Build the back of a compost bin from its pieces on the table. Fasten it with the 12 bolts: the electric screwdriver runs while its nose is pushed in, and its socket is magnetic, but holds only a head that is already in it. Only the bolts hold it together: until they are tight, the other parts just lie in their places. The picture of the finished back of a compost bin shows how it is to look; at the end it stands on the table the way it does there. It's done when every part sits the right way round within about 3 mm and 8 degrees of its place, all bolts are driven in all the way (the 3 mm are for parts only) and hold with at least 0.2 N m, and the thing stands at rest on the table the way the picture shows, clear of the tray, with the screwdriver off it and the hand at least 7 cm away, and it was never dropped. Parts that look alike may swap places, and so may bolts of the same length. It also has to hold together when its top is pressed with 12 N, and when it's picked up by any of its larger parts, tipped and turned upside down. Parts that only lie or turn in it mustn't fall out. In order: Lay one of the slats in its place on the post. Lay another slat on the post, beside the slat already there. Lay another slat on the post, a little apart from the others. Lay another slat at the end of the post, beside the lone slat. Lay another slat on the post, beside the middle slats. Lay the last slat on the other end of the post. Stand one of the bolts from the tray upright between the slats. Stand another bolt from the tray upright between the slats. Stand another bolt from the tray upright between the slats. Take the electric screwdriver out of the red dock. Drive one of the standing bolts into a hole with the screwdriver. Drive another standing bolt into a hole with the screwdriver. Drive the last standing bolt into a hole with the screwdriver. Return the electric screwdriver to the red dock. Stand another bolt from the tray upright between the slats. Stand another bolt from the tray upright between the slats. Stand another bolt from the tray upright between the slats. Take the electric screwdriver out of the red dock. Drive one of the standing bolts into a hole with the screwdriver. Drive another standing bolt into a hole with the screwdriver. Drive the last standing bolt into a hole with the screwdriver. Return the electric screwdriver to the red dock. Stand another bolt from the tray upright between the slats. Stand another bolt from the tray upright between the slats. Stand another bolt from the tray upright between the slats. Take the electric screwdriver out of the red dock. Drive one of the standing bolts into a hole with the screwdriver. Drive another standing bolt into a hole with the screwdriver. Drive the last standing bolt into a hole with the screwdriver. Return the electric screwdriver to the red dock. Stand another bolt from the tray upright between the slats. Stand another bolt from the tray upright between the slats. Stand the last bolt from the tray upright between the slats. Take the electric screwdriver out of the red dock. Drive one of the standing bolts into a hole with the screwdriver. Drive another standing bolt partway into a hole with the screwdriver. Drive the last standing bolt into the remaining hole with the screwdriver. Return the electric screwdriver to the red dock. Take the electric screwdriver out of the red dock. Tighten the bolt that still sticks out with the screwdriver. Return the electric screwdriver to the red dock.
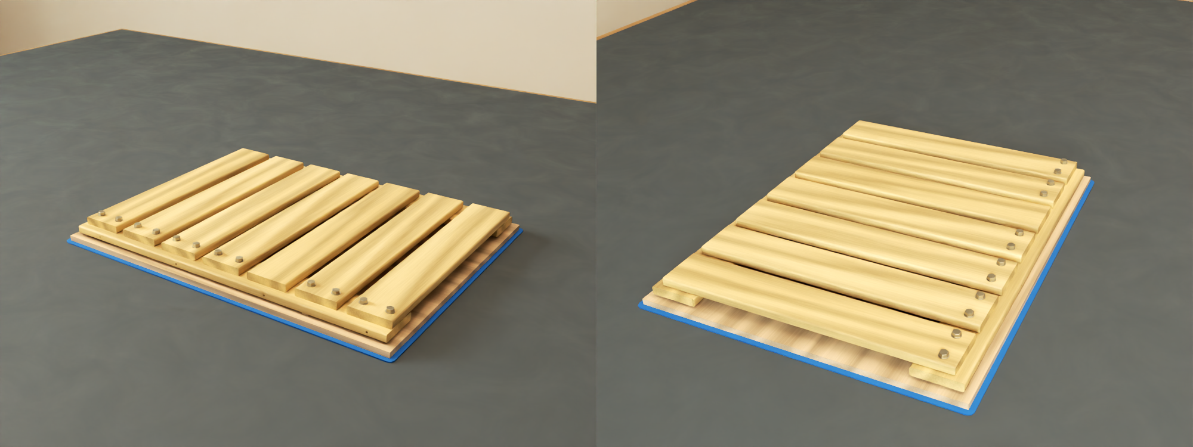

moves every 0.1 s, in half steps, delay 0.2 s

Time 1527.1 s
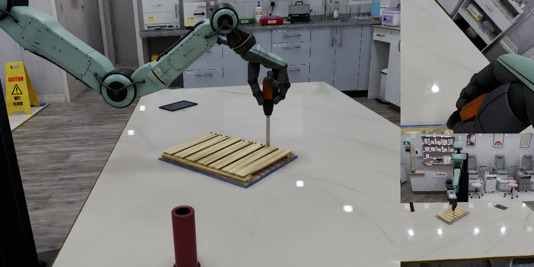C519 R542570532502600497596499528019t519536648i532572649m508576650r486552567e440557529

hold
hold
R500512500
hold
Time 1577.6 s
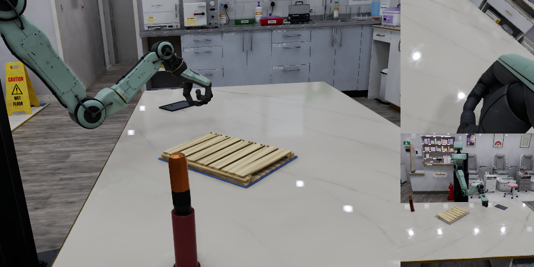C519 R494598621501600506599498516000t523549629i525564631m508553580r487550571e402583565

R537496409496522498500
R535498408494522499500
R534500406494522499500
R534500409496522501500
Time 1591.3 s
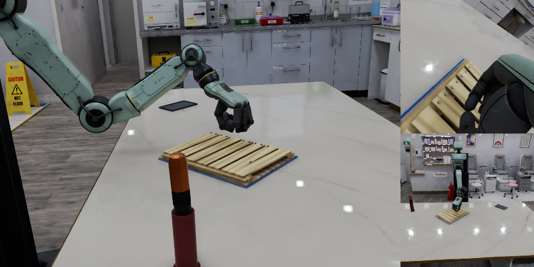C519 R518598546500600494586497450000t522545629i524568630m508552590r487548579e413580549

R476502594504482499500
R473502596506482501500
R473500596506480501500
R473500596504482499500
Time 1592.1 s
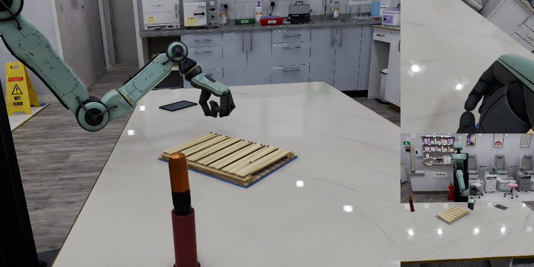C519 R506598590503600500597497476000t522545629i524568630m508552590r487548579e405582561

R466498591506480501500
R465498589504482499500
R463500591504482499500
R462502592506480501500
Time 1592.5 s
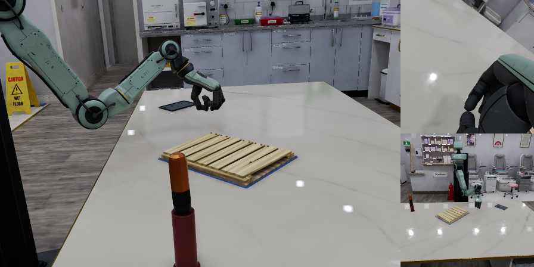C519 R499598611502600503599498490000t522545629i524568630m508552590r487548579e403582567

R461502590506480501500
R458504587506482501500
R457506585506482501500
R457508585506482501500
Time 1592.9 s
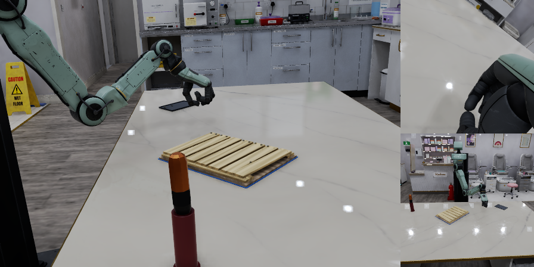C519 R490598631502600506600498505000t522545629i524568630m508552590r487548579e400581573

R455510587506482501500
R454510588506482501500
R451512585506480501500
R449514582506480501500
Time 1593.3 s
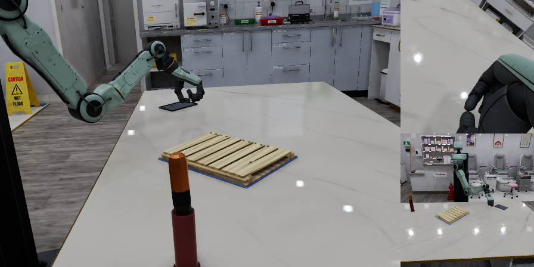C519 R480600651500600510598498519000t522545629i524568630m508552590r487548579e397580579

R449516579506482501500
R450518576504482502500
R455518570504484502500
R464516558506486501500
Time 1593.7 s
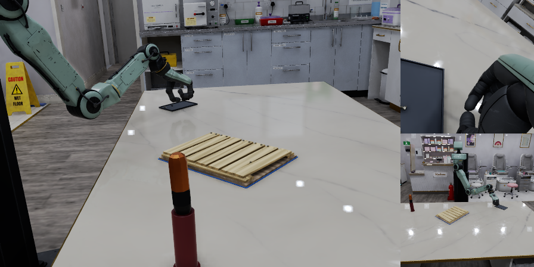C519 R469603669498599513595498533000t522545629i524568630m508552590r487548579e394578584

R478518537
R489518516503496500500
R498510504
R500502500
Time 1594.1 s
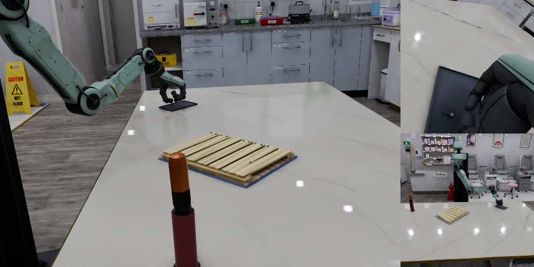C519 R462607681496599514591498540000t522545629i524568630m508552590r487548579e393578587

hold
hold
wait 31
R498504504
R493510510
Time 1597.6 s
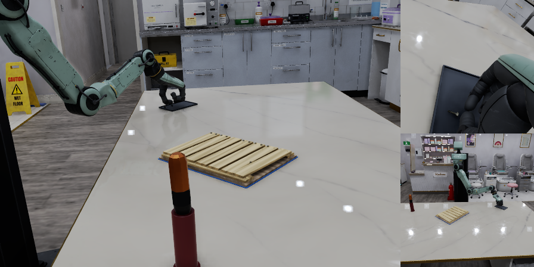C519 R461608681496599515591498541000t522545629i524568630m508552590r487548579e393578587

R491514514
R492514513
R496508508
R497504502
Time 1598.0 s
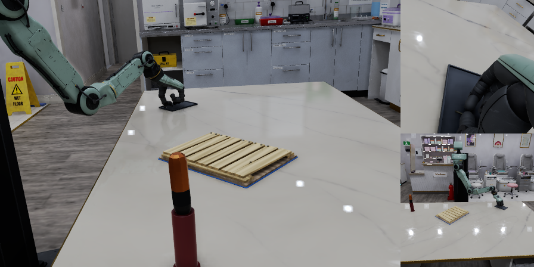C519 R460611684496599515591498541000t522545629i524568630m508552590r487548579e392577588

R500502500
hold
R500500500
Rt500499500
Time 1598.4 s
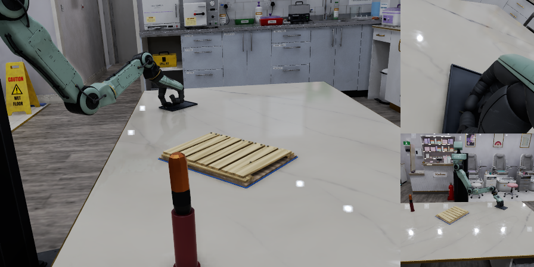C519 R460611684496599515591498541000t522545629i524568630m508552590r487548579e392577588

hold
hold
hold
hold
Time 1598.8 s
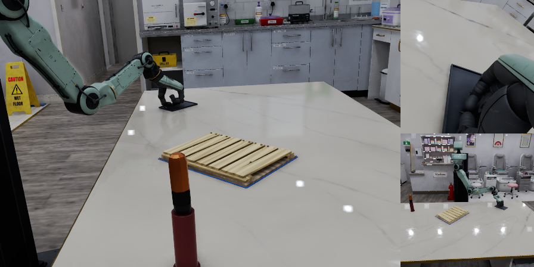C519 R460611684496599515591498541000t522544629i524568630m508552590r487548579e392577588

hold
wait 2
Rt500501500
R501504502
R501506502
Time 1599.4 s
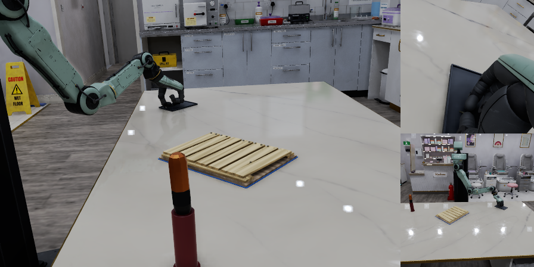C519 R460611684496599515591498541000t522544629i524568630m508552590r487548579e392577588

hold
hold
hold
hold
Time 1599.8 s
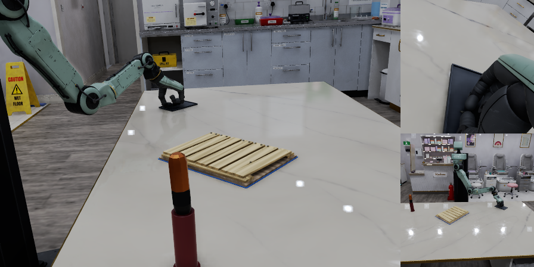C519 R460612684496599515591498541000t522545628i524568630m508552590r487548579e392577588

Rt500499500
hold
Rt500499501
Rt500501501i500498501
Rt500504501i501496501
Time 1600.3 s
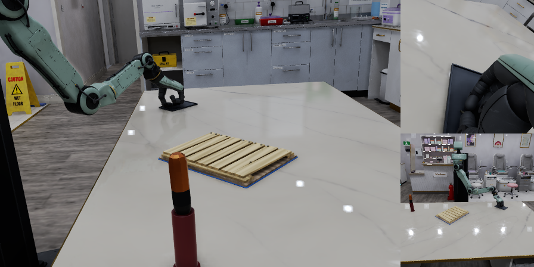C519 R460612684496599515591498541000t522545628i524568630m508552590r487548579e392577588

Ri501495500
Rt500504500i501496499
Rt500501499m500500499
Rt500502498i500497498m500500497r500500497
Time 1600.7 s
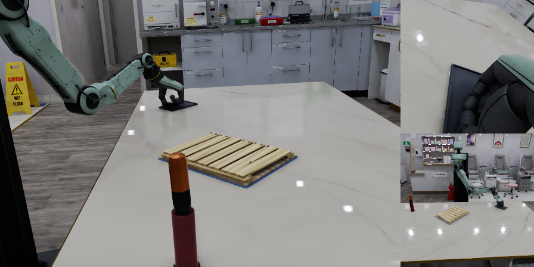C519 R460612684496599515591498541000t522548629i525565631m508552590r487548579e392577588

Rm500499496r500500496
Rm500500496
Rm500500496r500500497
R499496498m500500496r500500497
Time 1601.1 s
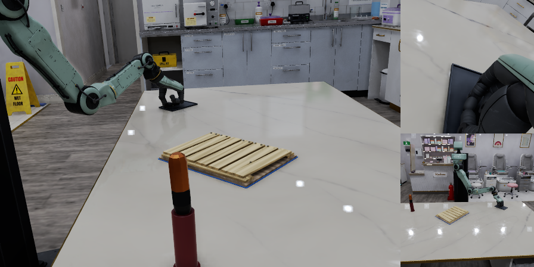C519 R460612684496599515591498541000t522548628i525564630m508552586r487549576e392577588

R499492498m500500496r500501497
R500488500m500501497
R501486502r500501498
R501490502
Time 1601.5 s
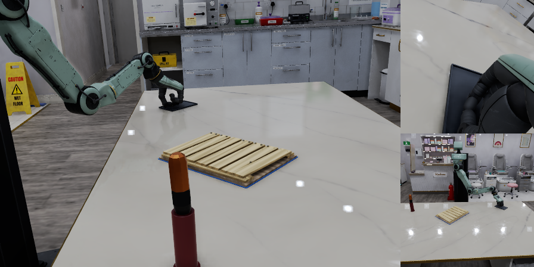C519 R460611684496599515591498541000t522548628i525564630m508552581r487549573e392577588

R500494500
hold
hold
hold
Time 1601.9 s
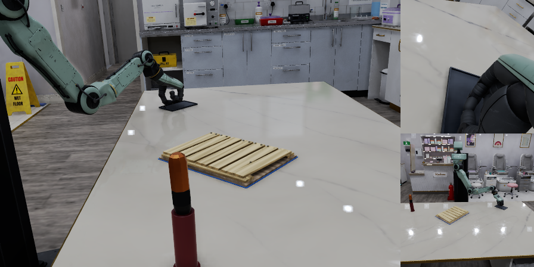C519 R460609684496599515591497541000t522548628i525564630m508553580r487550571e392577588

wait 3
R500498500
R500488500
R502476496498502501500
R511474482498504501500
R524478462499508498500
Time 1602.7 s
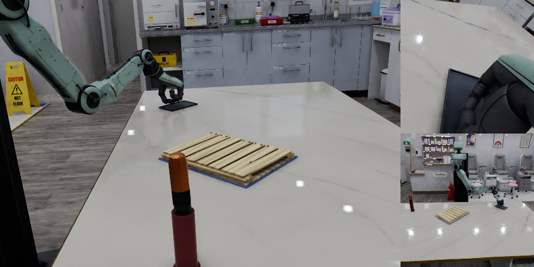C519 R460607684496599515591498540000t522548628i525564630m508553580r487550571e393576589

R539482443497512500500
R553480427496516501500
R557482419494518499500
R554486419496518498500
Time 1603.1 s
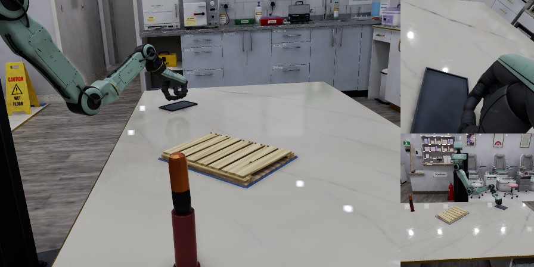C519 R468602672497599513595498532000t522548628i525564630m508553580r487550571e395578585

R551488418496518498500
R551488418494520499500
R550492417494520499500
R547496416494518499500
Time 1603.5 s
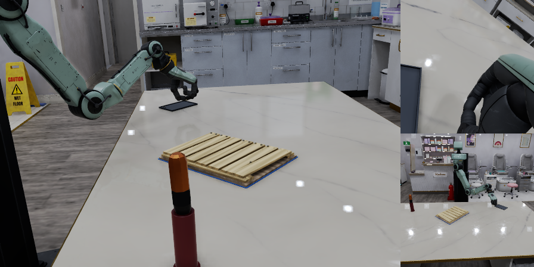C519 R480599653500599511598498518000t522548628i525564630m508553580r487550571e398579579

R544498416494518499500
R543496417494518499500
R542496413494518499500
R541498411496518501500
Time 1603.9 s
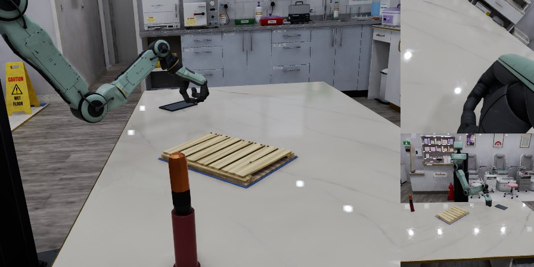C519 R490598635502600507600498504000t522548628i525564630m508553580r487550571e401580574

R541498411496518501500
R539496413494518499500
R538498411494518499500
R535502411494518499500
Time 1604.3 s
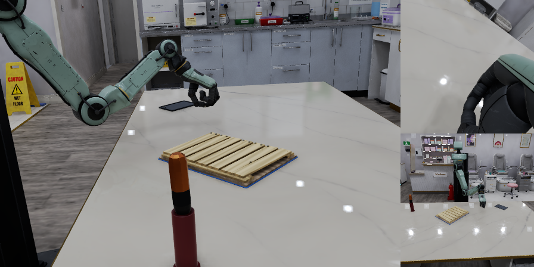C519 R500597614502600504600498490000t522548628i525564630m508553580r487550571e404581568

R535502408496518501500
R534500406496518501500
R533498407494518499500
R528498408493518500500
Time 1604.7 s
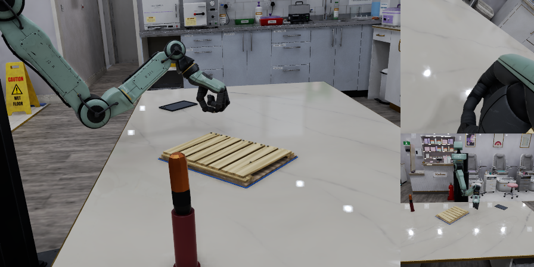C519 R508598594502600501597499477000t522548628i525564630m508553580r487550571e408581562

R525498408494518502500
R525500408496518501500
R527500407496518501500
R526502405496520501500
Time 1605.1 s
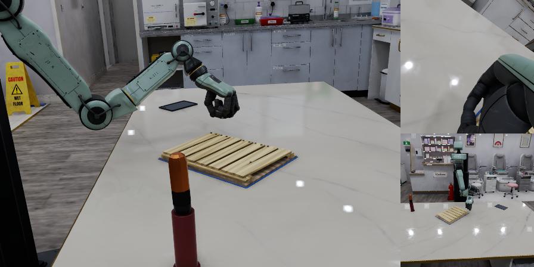C519 R514598573501600497593498464000t522548628i525564630m508553580r487550571e411581556

R524502406496520501500
R523500405496518501500
R522502403494518502500
R519506403494518502500
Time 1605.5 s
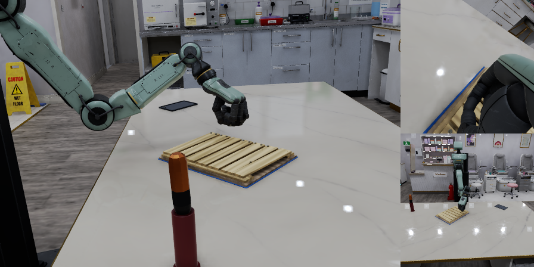C519 R519598551499600495587498450000t522548628i525564630m508553580r487550571e415579550

R516506405496518501500
R513506408496518501500
R510506407496518501500
R510504404497520502500
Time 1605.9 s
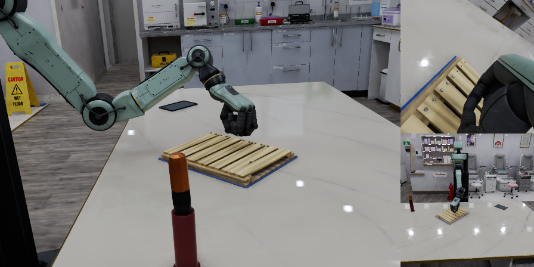C519 R523599530496600492579498439000t522548628i525564630m508553580r487550571e419577543

R510504407497518502500
R509506413496516501500
R508504431496514501500
R505502454496510501500
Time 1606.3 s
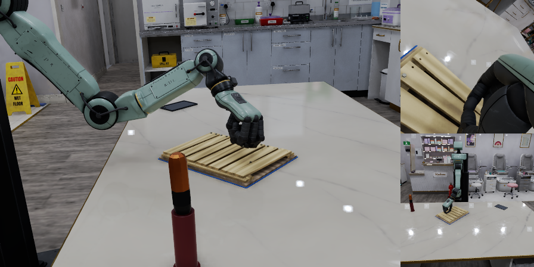C519 R525601509493599491570498428000t522548628i525564630m508553580r487550571e424574536

R502502476
R500500493
hold
hold
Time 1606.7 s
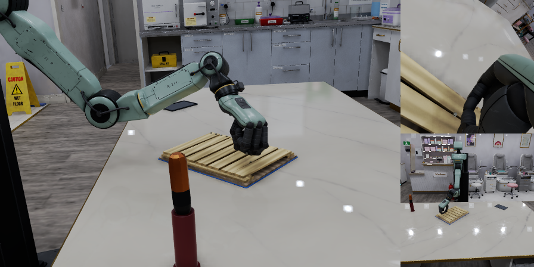C519 R526601502492599490566498425000t522548628i525564630m508553580r487550571e425573534

hold
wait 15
R503502500
R510508507
R518512514
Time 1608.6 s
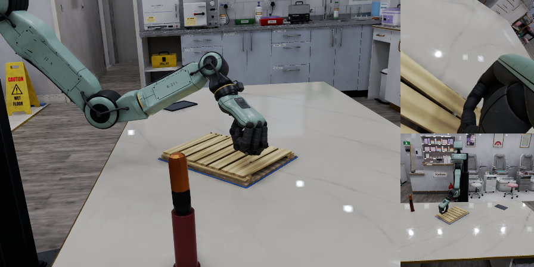C519 R526601502492599489567497425000t522548628i525564630m508553580r487550571e425573534

R522516516
R521518517
R512514513502500499500i500498500
R508510507
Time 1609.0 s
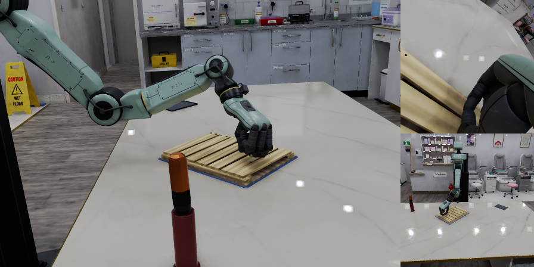C519 R530605505492599490566498425000t522548628i525564630m508553580r487550571e428570535

hold
R500502500
Rt501503499
R500502500
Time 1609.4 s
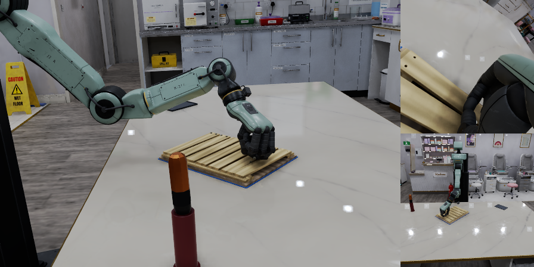C519 R531606506492599490566498425000t522548628i525564631m508553580r487550571e428570536

hold
Ri501497498
hold
hold
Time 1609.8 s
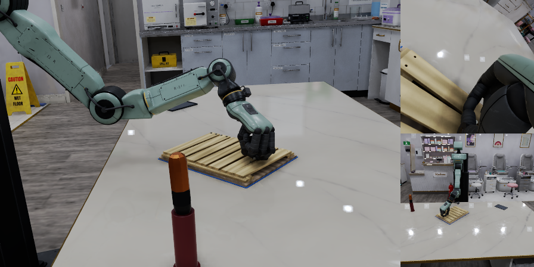C519 R531607506492599490566498425000t522549628i525564631m508553580r487550571e428570536

hold
hold
hold
hold
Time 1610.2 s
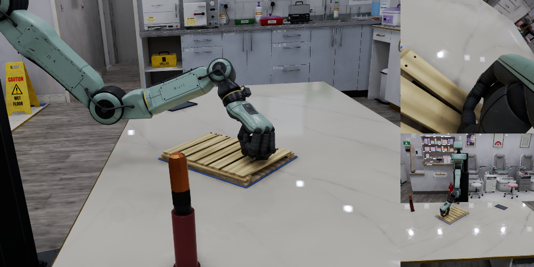C519 R531607506492599490566498425000t522549628i525563631m508553580r487550571e428570536

hold
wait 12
Rt500501499i500499499
Rt500501500i500499500
Rt500499500i500501500
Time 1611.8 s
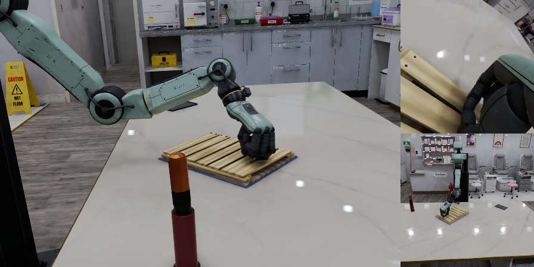C519 R531607506492599490566498425000t522549628i525563631m508553580r487550571e428570536

hold
Rt500498500i500502500
Rt500496500i499504500m500500504r500499503
Rt500497500m500499506r500499506
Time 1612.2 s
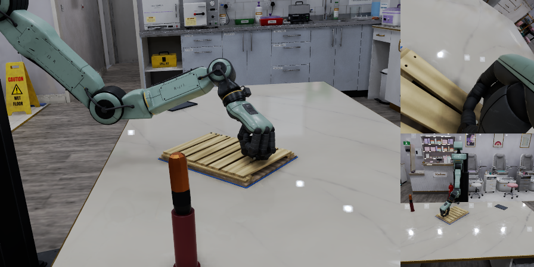C519 R531607506492599490566498425000t522548628i525564631m508553580r487550571e428570536

Rm500500507r500499506
Rm500499504r500500505
Rm500500503r500500503
R499496498
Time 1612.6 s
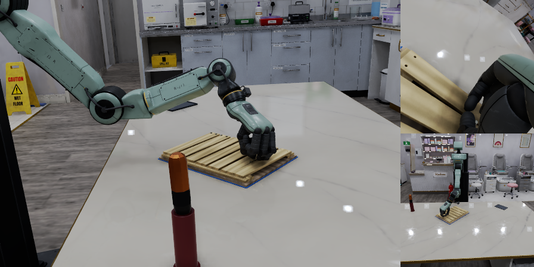C519 R531607506492599490566498425000t522545628i525568631m508552587r487549577e428570536

R499490498
R494484495m500500501
R485480487
R478482481
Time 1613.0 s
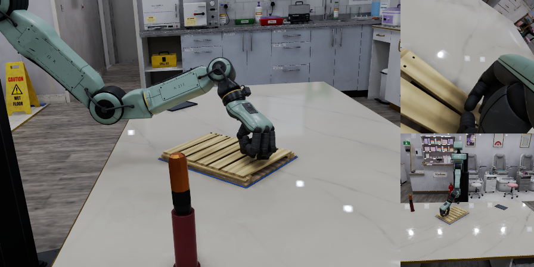C519 R531605506492599490567498425000t522545628i524568631m508552589r487549579e428570535

R478486481
R483492488
R492498493
hold
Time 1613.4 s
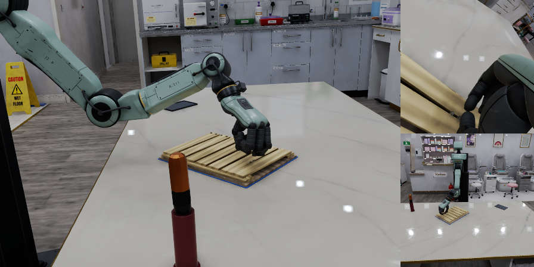C519 R526601502493599490567498425000t522545628i524568631m508552589r487549579e425572534

hold
hold
hold
hold
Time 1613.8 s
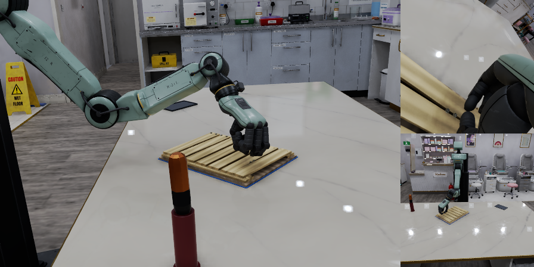C519 R526601502492599490566498425000t522545628i524568631m508552589r487549579e425572534

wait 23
R500490503
R501480504
R499480521500496500500
R493486543500488500500
R488494567500482500500
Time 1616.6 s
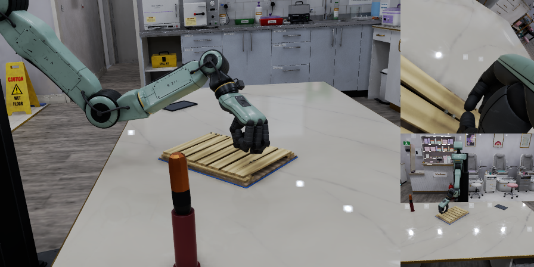C519 R526599503493599490567498426000t522545628i524568631m508552589r487549579e426572534

R487500585502478499500
R485502592503476500500
R484502595503476500500
R484504598502476499500
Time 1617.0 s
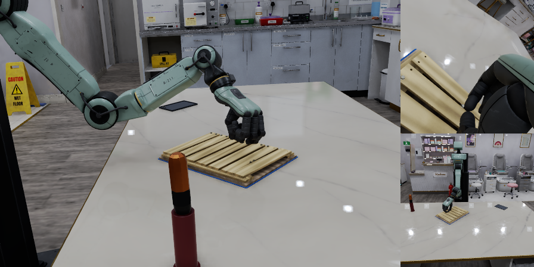C519 R523598519495599490577497436000t522545628i524568631m508552589r487549579e421576540

R484502598502476499500
R481502597503476500500
R480502596504476499500
R477502595504476499500
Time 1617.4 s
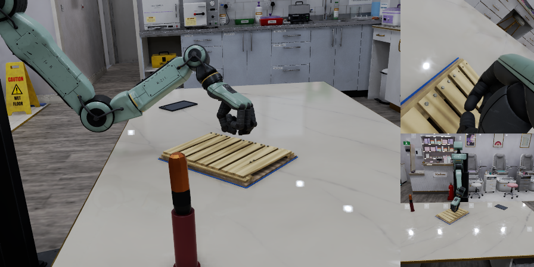C519 R520598541498599490587497452000t522545628i524568631m508552589r487549579e415579547

R475500597503476500500
R476502594503476500500
R476504591503476500500
R475502589503476500500
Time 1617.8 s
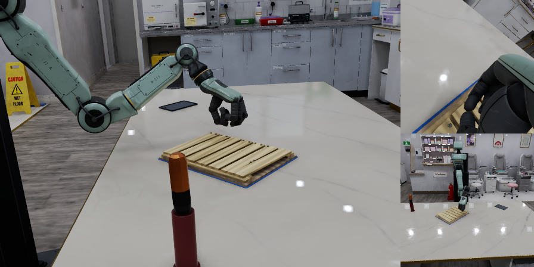C519 R515598562500600491595497469000t522545628i524568631m508552589r487549579e410582553

R471498590503476500500
R469498591504476502500
R468500590504476502500
R465500589503476500500
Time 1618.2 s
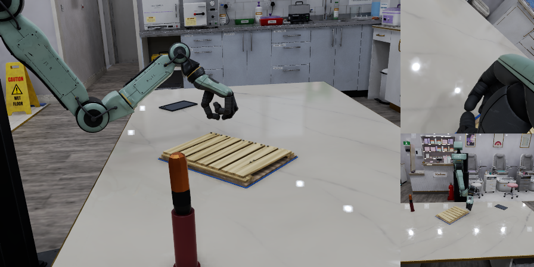C519 R508598583502600492599497487000t522545628i524568631m508552589r487549579e407582558

R462498589504476499500
R459498589504476499500
R458498587503476500500
R458498587504476502500
